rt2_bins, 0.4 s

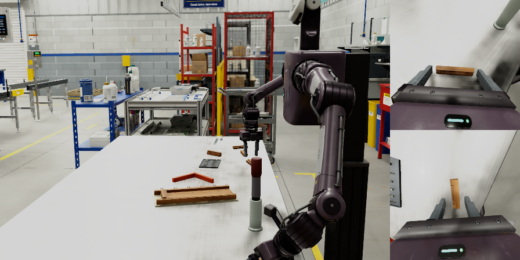R 242 -453 815, 0 0 -100, -95 -30 0, 46. L 265 596 781, 43 -56 -71, -80 -61 -1, 110. Base. Camera 343 1623 1336, 9 -98 -19, -100 -9 -1

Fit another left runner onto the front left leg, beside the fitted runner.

0 128 128 128 128 128 128 148 128 128 125 127 129 128 93 128 128 128
